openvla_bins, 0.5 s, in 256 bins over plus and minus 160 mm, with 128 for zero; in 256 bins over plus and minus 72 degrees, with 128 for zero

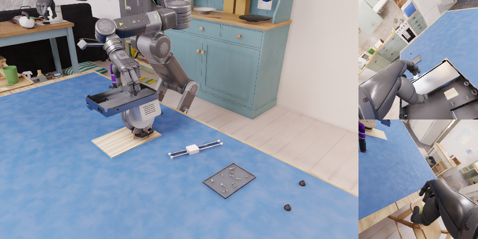R -689 -533 1564, 0 87 48, -18 48 -86, 19, tips 17 23 106, 17 71 108, 6 44 75, -10 41 66, -22 39 60. L -182 -100 1014, 10 92 39, -67 -23 71, 64, tips 15 -7 124, 24 -86 126, 6 -86 125, -10 -41 65, -22 -39 60. Base. Camera 621, 0 -87 -49

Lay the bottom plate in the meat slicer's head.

128 128 128 128 128 128 51 128 128 128 128 128 128 128 128 128 128 128 128 128 128 128 128 139 135 128 128 128 171 128 128 128 128 128 128 128 128 128 128 128 128 128 128 128 128 128 128
